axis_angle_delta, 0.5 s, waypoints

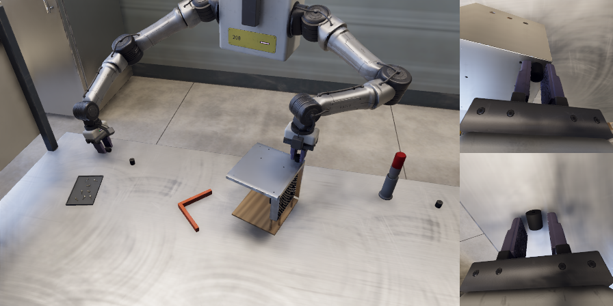R 573 -435 18, -1 24 -97, 100 7 0, 33. L 491 351 211, -1 0 -100, 0 100 0, 19. Base. Camera 1382 562 960, -68 -35 -64, -45 89 -1

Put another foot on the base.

right position: 0.0 0.0 0.0; gripper: 0.0
left position: 0.0 0.0 0.0; gripper: 3.1
base: 0.0 0.0 0.0
